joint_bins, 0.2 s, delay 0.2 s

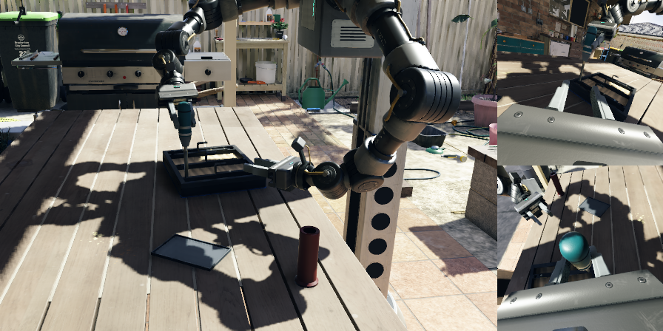R joints 78 -1 -107 68 -29 26 -121, 492 175 202, -26 72 -64, 94 34 0, 36. L joints -22 60 -55 103 45 31 -140, 312 323 131, 81 -58 -2, -58 -81 1, 40. Torso joints 839. Base. Camera 407 1458 543, -7 -94 -34, -100 7 2

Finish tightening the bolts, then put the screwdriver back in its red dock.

129 122 122 116 127 144 119 61 128 128 128 128 128 128 128 94 128 128 128 128
